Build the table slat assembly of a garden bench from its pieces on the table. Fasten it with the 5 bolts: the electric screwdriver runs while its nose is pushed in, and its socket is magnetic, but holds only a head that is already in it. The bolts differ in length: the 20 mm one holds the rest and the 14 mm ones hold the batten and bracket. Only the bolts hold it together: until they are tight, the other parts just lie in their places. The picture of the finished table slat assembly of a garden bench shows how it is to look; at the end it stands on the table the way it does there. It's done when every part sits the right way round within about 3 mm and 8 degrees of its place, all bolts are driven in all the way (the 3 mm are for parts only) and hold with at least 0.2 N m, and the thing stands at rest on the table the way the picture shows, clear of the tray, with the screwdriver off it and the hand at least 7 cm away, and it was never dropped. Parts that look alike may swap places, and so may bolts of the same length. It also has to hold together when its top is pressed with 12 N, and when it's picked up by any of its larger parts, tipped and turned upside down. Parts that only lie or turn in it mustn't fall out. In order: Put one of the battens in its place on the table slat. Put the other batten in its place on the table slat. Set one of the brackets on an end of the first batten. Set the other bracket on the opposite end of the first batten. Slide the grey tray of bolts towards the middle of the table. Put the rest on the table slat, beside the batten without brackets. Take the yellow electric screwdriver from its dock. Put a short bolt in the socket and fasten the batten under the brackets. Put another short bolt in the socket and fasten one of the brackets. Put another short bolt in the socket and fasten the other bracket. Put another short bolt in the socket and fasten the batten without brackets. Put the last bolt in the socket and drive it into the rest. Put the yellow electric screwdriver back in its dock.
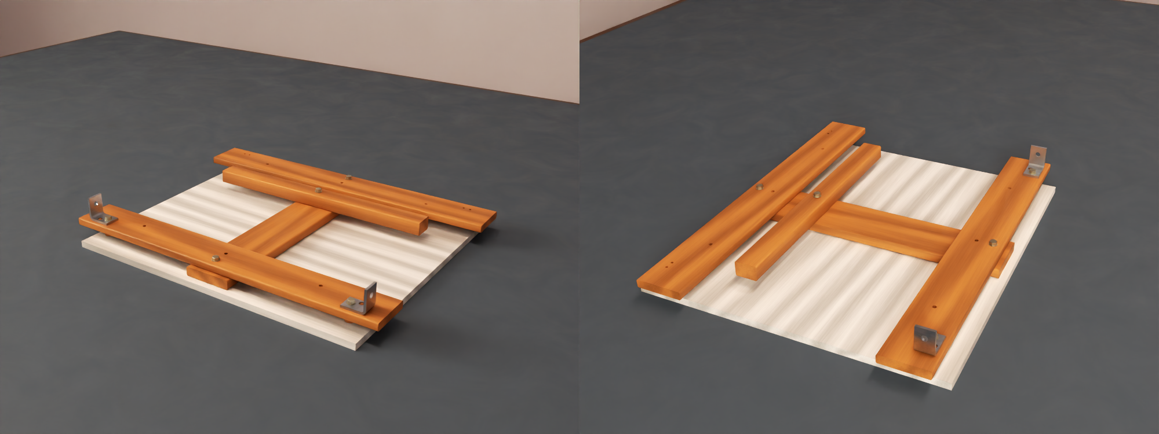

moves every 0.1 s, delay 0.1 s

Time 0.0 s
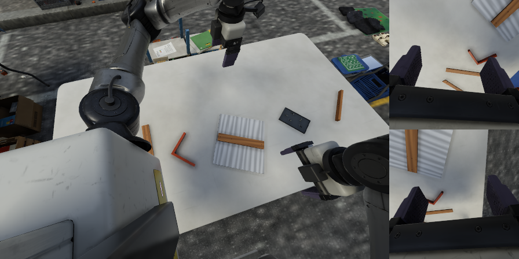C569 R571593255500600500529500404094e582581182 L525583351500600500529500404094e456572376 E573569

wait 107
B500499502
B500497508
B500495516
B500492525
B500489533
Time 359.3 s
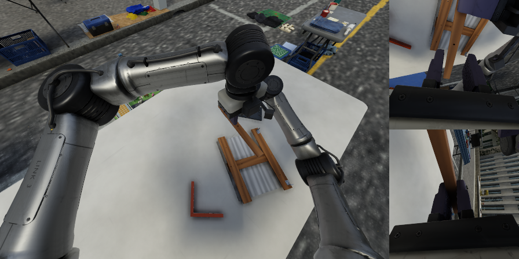C562 R528597318412520457478402500012e607615271 L534581302522598501587480544032e444553296 E500562

B491491464
B487487449
B486486444
B487486449
L498500500 B492490464
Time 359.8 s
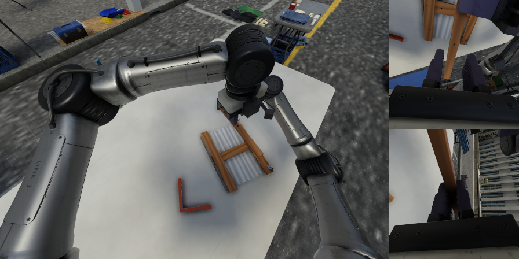C562 R528597318412520457478403501012e604615274 L534581302522597501587480544032e440553295 E500562

hold
hold
hold
R499500501500499500500
hold
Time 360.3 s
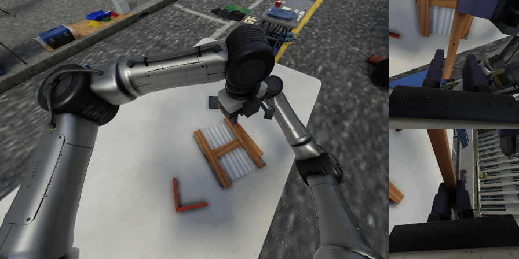C562 R527597318412520457478402500012e607615271 L534581302522598501587480544032e444553295 E500562

hold
hold
hold
hold
hold
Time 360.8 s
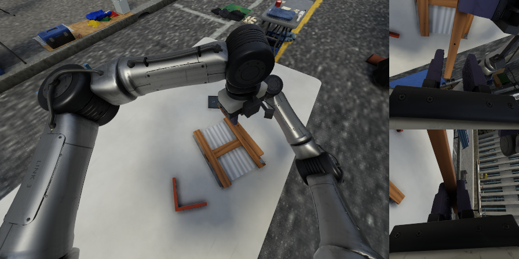C562 R528597319412520456478402500012e606615271 L534581302522598501587480544032e444553296 E500562

hold
hold
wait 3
L501503500
L502506500
L504511499
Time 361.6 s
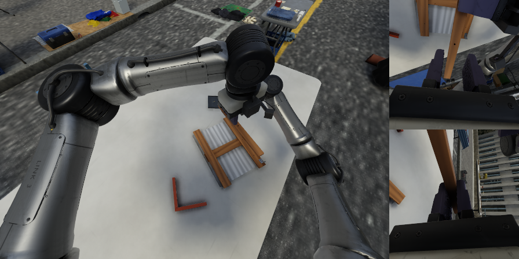C562 R528597319412520456478402500012e606615271 L534581302522598501587480544032e444553296 E500562

L505515499500501500500
L506520499
L506522499499501500500
L505521499
L505518500
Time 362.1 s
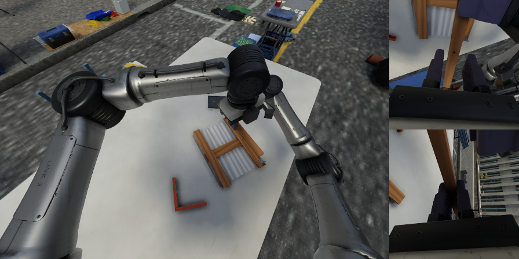C562 R528597319412520456478402500012e606615271 L536589301522598500588480543032e446558296 E500562

L503513500
L502510500
L501506500
L501503500
hold
